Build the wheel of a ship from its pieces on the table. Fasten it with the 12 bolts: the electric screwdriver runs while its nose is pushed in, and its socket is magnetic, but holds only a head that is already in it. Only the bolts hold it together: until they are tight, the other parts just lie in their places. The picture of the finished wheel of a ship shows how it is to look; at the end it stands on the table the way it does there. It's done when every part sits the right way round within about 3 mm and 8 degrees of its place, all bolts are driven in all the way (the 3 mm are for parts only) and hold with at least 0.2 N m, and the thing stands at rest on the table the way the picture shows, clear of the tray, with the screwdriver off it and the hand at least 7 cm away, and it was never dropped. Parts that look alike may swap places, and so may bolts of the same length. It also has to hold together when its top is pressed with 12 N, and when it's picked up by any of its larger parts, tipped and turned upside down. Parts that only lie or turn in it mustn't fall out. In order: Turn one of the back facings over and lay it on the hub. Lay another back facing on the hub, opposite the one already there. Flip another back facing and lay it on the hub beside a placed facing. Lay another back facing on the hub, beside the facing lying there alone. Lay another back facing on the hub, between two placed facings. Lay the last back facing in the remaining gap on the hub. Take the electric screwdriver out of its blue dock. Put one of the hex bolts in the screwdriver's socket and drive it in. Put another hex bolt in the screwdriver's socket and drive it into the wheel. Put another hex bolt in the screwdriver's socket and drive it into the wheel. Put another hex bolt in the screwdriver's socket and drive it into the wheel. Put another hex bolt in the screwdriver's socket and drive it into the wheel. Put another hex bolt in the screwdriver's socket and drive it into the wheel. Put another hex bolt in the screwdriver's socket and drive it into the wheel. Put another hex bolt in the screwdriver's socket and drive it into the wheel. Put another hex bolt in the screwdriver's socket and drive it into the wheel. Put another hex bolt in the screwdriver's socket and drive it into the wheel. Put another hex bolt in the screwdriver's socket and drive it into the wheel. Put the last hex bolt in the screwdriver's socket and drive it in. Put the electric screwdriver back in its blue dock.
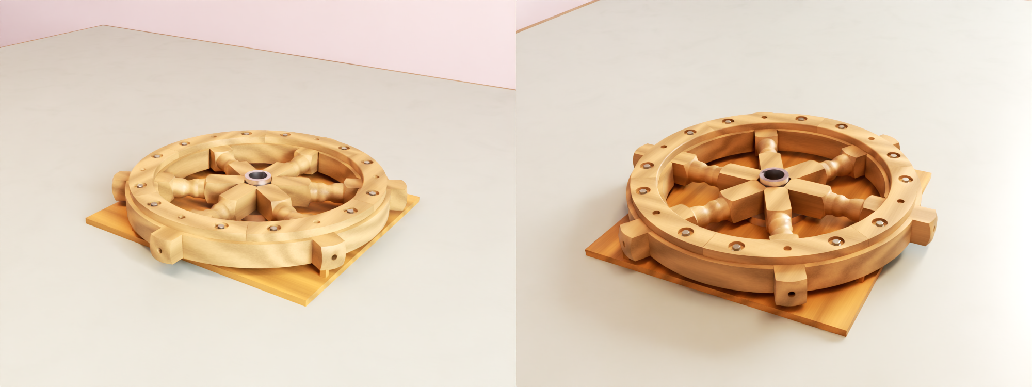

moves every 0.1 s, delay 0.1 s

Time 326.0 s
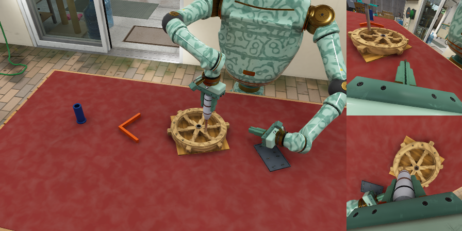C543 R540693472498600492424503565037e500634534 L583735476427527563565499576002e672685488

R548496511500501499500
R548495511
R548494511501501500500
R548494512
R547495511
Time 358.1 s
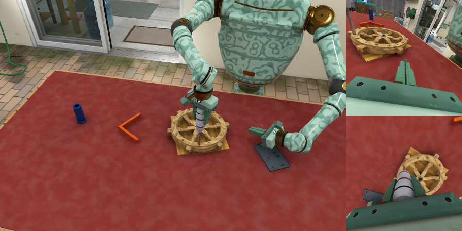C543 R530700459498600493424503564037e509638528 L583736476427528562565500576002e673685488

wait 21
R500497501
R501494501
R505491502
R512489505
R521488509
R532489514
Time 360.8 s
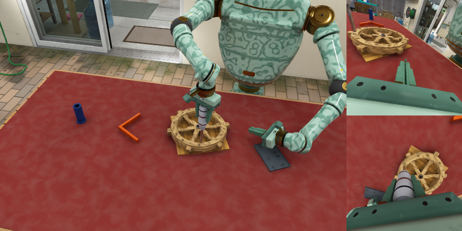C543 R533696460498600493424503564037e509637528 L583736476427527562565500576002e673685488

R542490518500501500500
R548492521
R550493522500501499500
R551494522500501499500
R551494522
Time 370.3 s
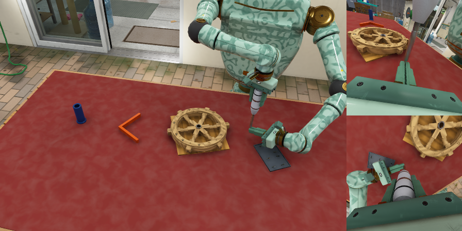C543 R588694480498600493426503567037e526635521 L583735476427527563565499576002e673685488

hold
R500497501
hold
hold
R501498500
hold
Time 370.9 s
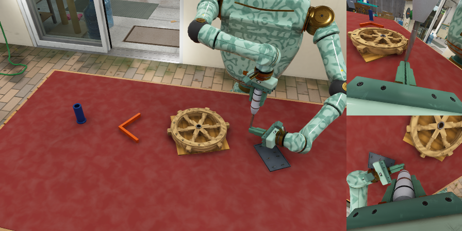C543 R588693480498600492426504567037e526635521 L583735476427527563565499576002e673685488

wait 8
R500498501
hold
hold
hold
hold
R500498501
hold
R500499501
R500500501
R500501501
R501501501500508500500
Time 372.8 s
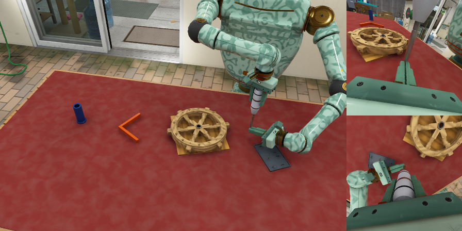C543 R588694480498600492426504567037e526635521 L583735476427527563565499576002e673685488

R501500501500519500500
R501499500500525500500e500508500
R500499499500526499500
R500500500499526499500
R499499500499526499500
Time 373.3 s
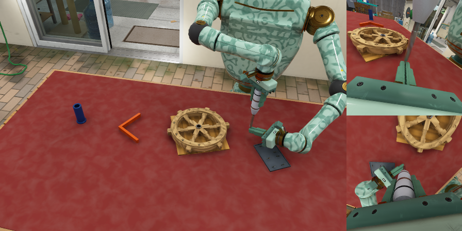C543 R588694479495600494451503587037e527638520 L584736476427527563565499576002e673685488

R500499501499526500500
R501499501499526500500
R502500501499525500500
R501499500499526500500
R500499499500526499500
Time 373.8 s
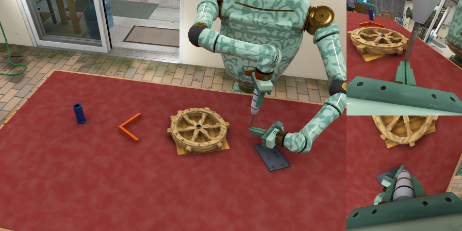C543 R588694478493600496497504600037e527640520 L584736476427527563565499576002e673685488

R499499499500524499500
R499499500499508500500
R500499502499487500500e498501501
R500498502499475500500
R501498501499473500500
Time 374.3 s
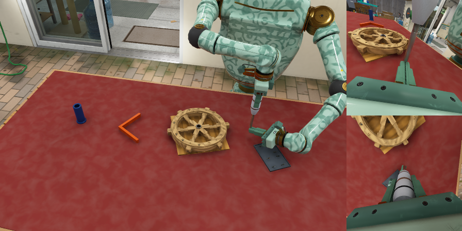C543 R588694478493600498518503598037e527642520 L583735476427527563565499576001e673685488

R501498500500473500500
R500498500500472500500
R500498501499472500500
R499498501499472500500
R500498501500472500500
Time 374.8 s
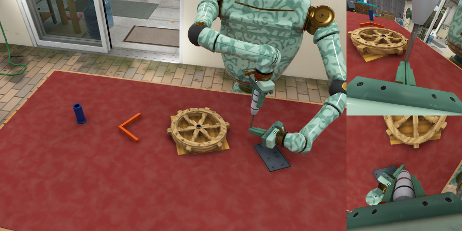C543 R588694479495600494468504595037e526638521 L583735476427527562565499576001e673685488

R500498501500473500500
R501498501500473500500e501498500
R501498501500474500500
R501499501500485500500
R500499501500499500500
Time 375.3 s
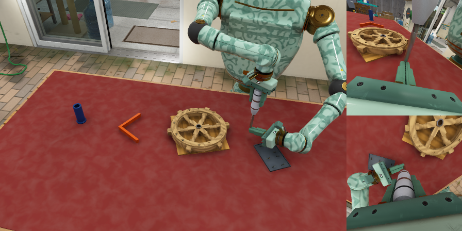C543 R588694480498600492426504567037e526636521 L583735476427527563565499576001e673685488

R500499501500504500500
hold
R500497501
hold
R501496501
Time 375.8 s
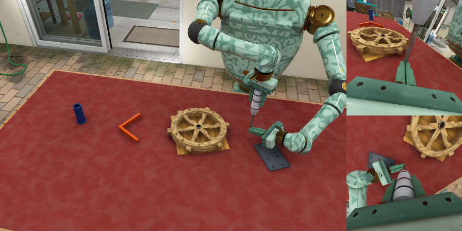C543 R588694480498600492426504567037e526636521 L583735476427527563565499576002e673685488

hold
hold
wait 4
R500498501
hold
hold
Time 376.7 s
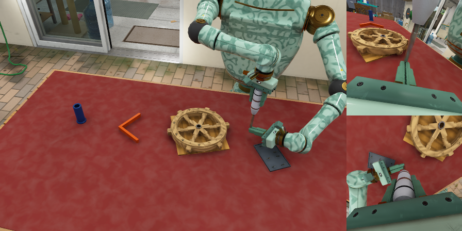C543 R588694480498600492426504567037e526636521 L583735476427526563565499576002e673685488

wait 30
R500499501
hold
L500500501499500500514
L500500501499500500508
hold
hold
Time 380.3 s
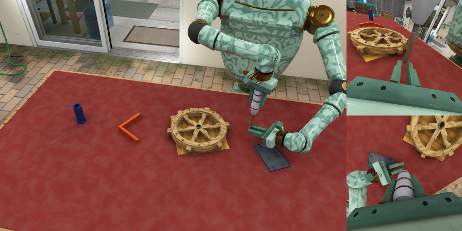C543 R588694480498600492426504567037e526636521 L583735476427527562565500576010e673685488

hold
hold
hold
R500497500 L502499499
R500496500 L504499497
R497493499 L507498493499498498500
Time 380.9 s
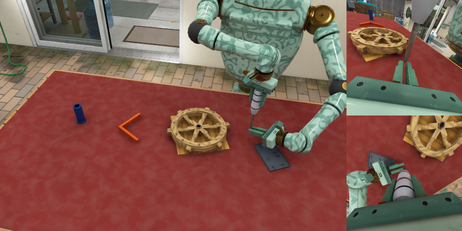C543 R588694480498600492426504567037e526636521 L584735476427527562565500576009e673685488

R493490498 L509496491498494496503
R484488494 L509492488495486492500
R476488490 L508488486493478488500
R472491488 L505485486492474486500
R472494489 L502485489494475485500e534468498
